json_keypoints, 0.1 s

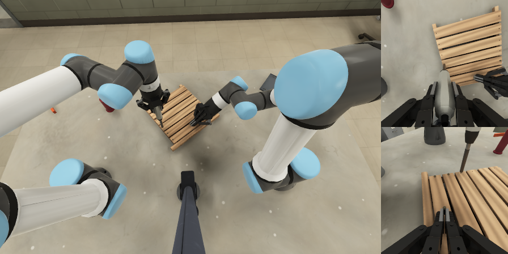R 325 -47 55, -29 71 -64, 92 38 1, 2. L 318 116 213, 0 0 -100, 38 -93 0, 27. Camera -97 -3 844, 45 -2 -89, -5 -100 0
{"right": {"points": [359.9, -132.0, 131.8, 315.1, -50.9, 54.8, 335.4, -42.4, 55.0]}, "left": {"points": [317.9, 116.2, 333.1, 327.2, 94.2, 213.2, 309.6, 137.4, 213.0]}}

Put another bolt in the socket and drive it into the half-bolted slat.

{"right": {"points": [359.9, -132.0, 127.4, 316.1, -50.5, 50.4, 334.6, -42.9, 50.6]}, "left": {"points": [319.4, 116.7, 330.6, 326.5, 98.8, 210.7, 312.6, 132.8, 210.5]}}
